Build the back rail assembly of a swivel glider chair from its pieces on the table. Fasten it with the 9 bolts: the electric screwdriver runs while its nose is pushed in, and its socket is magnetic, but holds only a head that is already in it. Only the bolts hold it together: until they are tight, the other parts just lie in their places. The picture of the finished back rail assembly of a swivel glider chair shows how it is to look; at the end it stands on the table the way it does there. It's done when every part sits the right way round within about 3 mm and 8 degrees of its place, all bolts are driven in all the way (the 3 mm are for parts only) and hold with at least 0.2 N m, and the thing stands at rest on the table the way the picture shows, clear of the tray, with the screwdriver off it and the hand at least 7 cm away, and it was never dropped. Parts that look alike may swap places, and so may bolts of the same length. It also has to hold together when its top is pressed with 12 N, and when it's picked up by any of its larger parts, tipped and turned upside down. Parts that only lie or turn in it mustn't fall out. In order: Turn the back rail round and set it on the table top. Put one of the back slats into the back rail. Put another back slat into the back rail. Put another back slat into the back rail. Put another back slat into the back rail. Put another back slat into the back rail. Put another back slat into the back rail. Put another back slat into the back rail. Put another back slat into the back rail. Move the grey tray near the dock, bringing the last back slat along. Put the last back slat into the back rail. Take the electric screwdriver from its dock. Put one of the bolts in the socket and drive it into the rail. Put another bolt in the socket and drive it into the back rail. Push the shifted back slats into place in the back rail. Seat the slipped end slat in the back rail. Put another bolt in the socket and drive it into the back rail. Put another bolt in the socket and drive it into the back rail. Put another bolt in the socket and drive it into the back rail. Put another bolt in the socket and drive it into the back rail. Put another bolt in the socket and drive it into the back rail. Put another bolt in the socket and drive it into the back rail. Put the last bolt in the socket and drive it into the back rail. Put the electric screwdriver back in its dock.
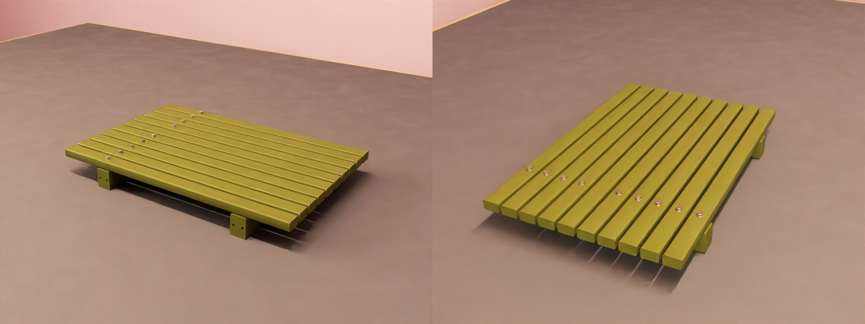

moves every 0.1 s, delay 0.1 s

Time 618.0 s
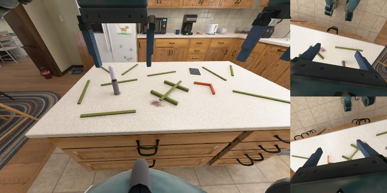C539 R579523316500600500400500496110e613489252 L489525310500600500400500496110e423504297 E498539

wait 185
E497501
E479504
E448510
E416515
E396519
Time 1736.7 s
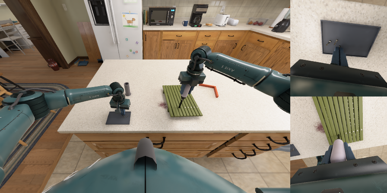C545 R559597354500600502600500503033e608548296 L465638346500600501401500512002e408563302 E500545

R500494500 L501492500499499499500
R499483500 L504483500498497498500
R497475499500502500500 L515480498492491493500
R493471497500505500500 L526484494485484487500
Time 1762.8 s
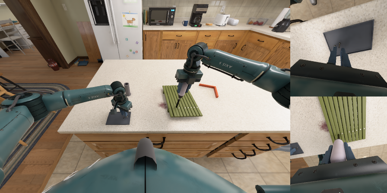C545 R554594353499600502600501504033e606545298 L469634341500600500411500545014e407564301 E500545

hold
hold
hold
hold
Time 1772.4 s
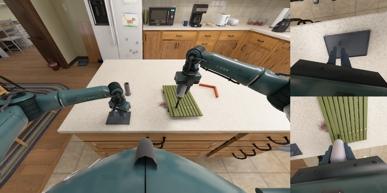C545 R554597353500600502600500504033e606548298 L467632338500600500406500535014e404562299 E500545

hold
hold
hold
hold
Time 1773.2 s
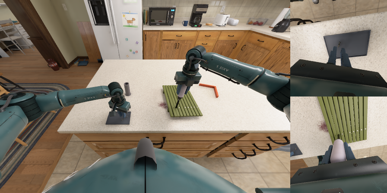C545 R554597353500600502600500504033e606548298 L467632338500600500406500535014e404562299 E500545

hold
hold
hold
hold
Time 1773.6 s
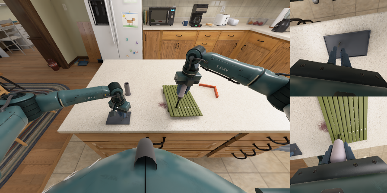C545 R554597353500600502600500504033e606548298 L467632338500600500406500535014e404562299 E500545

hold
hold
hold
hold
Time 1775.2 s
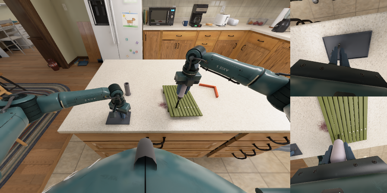C545 R554597353500600502600500503033e606548298 L466636338500600500407500536008e404564299 E500545

L500508500
L500507500
hold
L501502501500500500492
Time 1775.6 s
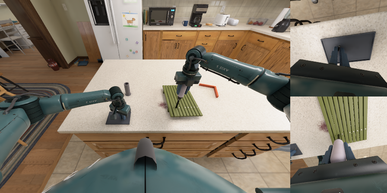C545 R554597353500600502600500503033e606548298 L466638337500600500407500536008e405565299 E500545

hold
hold
hold
hold
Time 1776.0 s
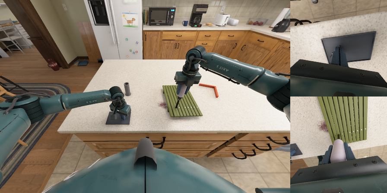C545 R554597353500600502600500504033e606548298 L466638338500600500407500536002e405565299 E500545

hold
hold
hold
hold
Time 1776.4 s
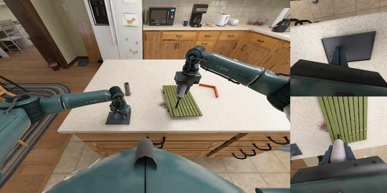C545 R554597353500600502600500504033e606548298 L466638338500600500407500536002e405565299 E500545

hold
hold
hold
L499501500
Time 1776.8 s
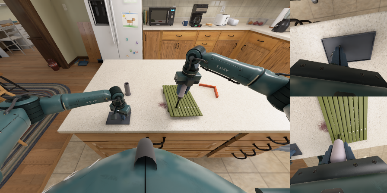C545 R554597353500600502600500504033e606548298 L466638338500600500407500536002e405565299 E500545

R500497500 L500494500500499500500
R500485500 L501483500499498499500
R497476499500502500500 L512479500492492495500
R493469497500506500500 L524482498483482489500
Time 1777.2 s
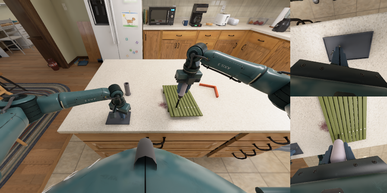C545 R553593353499600502600500503033e606547298 L467634337501600498406502534002e404564298 E500545

R485473493500513500500 L533488497478476486500
R477481489500520500500 L536492498477474484500
R471484487500524500500 L538493499477474484500
R469485487500525500500 L537493499476473484500
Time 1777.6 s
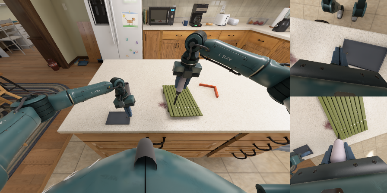C545 R546583349500600502598501481033e603543300 L481629336528592472404527495002e410566301 E500545

R468485488500525500500e484487510 L537492500476473484500
R468486487499525500500e483481509 L537491501477473483500e512520496
R470487488500524501500 L537490502477474484500
R473488490500522501500 L536491503476474484500
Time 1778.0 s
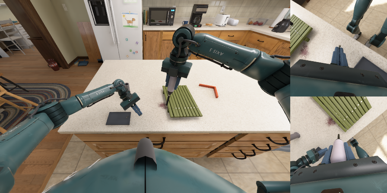C545 R532578344500600501584500446033e596538305 L497626337561569461424538447002e417574301 E500545

R478489492500517500500 L536489504476473484500
R484493494500512500500e489489504 L535490504476473484500
R491496497500507500500 L535489506477473484500
R497497499 L535490507477473484500
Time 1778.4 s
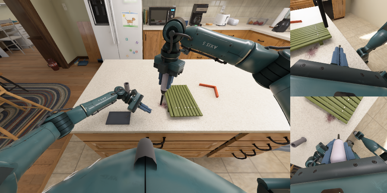C545 R524573341500600502570501428033e590533307 L515619339590534474465523409002e421587294 E500545

L530492507479476485500
L524494505482480487500
L515496503489486492500
L506498501496494497500
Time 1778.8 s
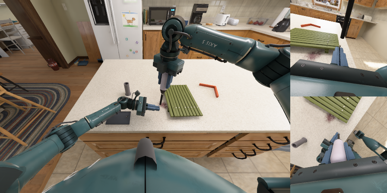C545 R524573341500600502569501428033e590533307 L525617342599513496496501400002e423596287 E500545

hold
L500501500
hold
hold
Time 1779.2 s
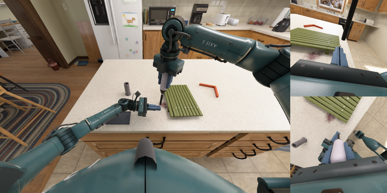C545 R524573341500600502569501428033e590533307 L525617342599512497497500400002e423596287 E500545

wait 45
R501501500
R503505501
R504509502
R503510502
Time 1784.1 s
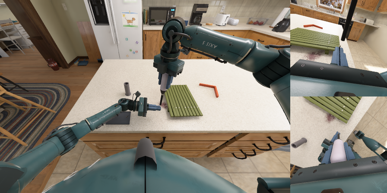C545 R524574341500600502569501428033e590534307 L525617342599512497497500400002e423596287 E500545

R501509501
R500506500 L500499500
R500504500500499500500
R501501500500495500500
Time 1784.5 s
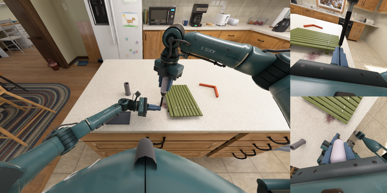C545 R525578342500600502569501428033e591536307 L525617342599512497497500400002e423596287 E500545

R500501500500490500500
R500501500500485500500
R500501500500481500500
R500500500500476500500
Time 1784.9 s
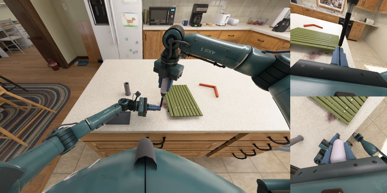C545 R525579342500600502579501438033e591536307 L525617342599513497497500400002e423596287 E500545

R500500499500472500500
R500501499500469500500
R500501499500468500500
R500501500499467500500
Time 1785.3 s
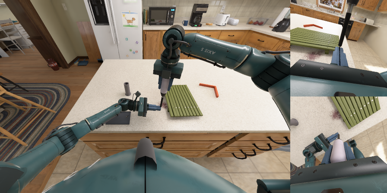C545 R525579342500600502598501480033e591537307 L525617342599513497497500400002e423596287 E500545

R500501500499467500500
R500500500500467500500
R500500500500467500500
R499500500500468500500
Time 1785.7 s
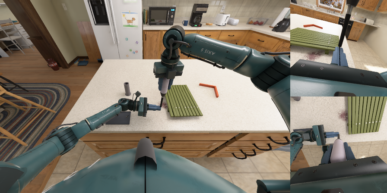C545 R525579342499600502597500522033e591537307 L526617342599513497497500400001e423596287 E500545

R499501500500467500500
R499501500500467500500
R500501500500478500500
R500501500500500500500
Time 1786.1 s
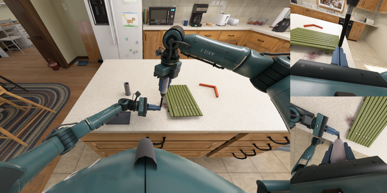C545 R524579342499600501573500568033e591538307 L525617342599513497497500400002e423596287 E500545

R500501500500512500500
R500500500500509500500
hold
hold
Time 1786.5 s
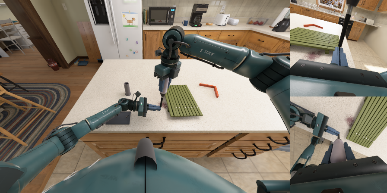C545 R524579342499600501579500561033e591538307 L525617342599513497497500400002e423596287 E500545

hold
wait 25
L500499499500500499514
R500502500 L500499499500500500506
R500503500
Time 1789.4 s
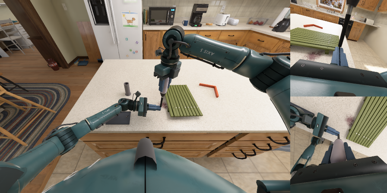C545 R525579342499600501579500561033e591538307 L526616342599512497497501400006e423596287 E500545

R500502500 L499502500
R500501500 L499501500500500499495
L500500500
R500499500
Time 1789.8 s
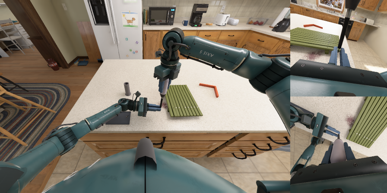C545 R524581342499600501579500561033e591538307 L525617342599512497497500400009e423596286 E500545

R500494500 L500499500500500500514
R499488499
R501482500500501500500 L492500499
R504480502500503500500 L482499499501501501493
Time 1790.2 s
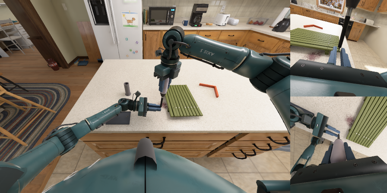C545 R524577342499600501579500561033e591536307 L525616342599512497497500400022e422596286 E500545

R512487505500509500500 L476496498507508504500
R521501509500516500500 L475493496515518507500
R528512512500520500500 L476493495521524510500
R529516512500521500500 L477496496523526511500
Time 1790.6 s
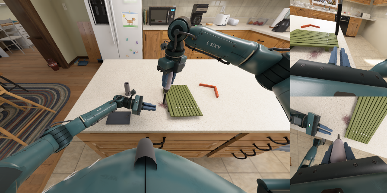C545 R530574344499600501586500550033e593535306 L517615341597518486484511402011e419592289 E500545

R529515512500521500500 L477498496524527512500
R529515512500521500500e515504491 L477501496524527512500
R527515512500520500500 L476504497524527512500e505473519
R522513510500517500500 L476506499524527512505
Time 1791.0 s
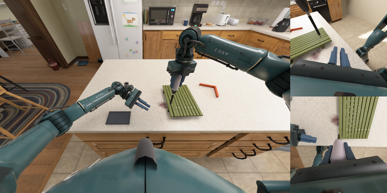C545 R542581349499600501598501521033e600538302 L507613339582543462446536424011e419581298 E500545

R514512506500511500500 L475506500524527512500
R507512503500505500500 L474511500524527512500
R502507501 L474511501524527512497
L473513501524527512500
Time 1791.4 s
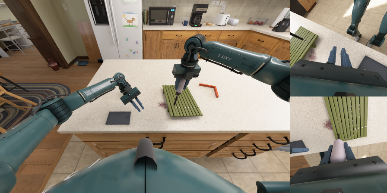C545 R549588352499600501600501503033e603541300 L494618338551574456414543474015e420570304 E500545

L474514502524526512500
L474516503524526512500
L475518504523526512500
L476520505523527512500
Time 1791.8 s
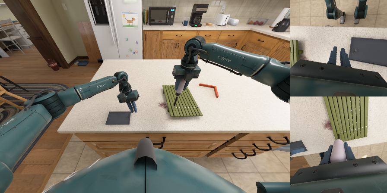C545 R549588352499600501600501504033e604541300 L483625340521594472407527523013e416565304 E500545

L479519505522525510504
L482517504519521509500
L488511502513514506500
L495504501
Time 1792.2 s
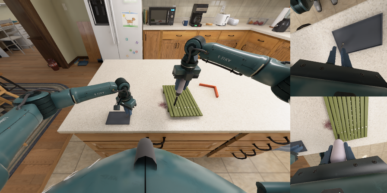C545 R549588352499600501600501504033e604541300 L474633341501600498419502558017e411564303 E500545

hold
L500500500
hold
L500500500500500500503
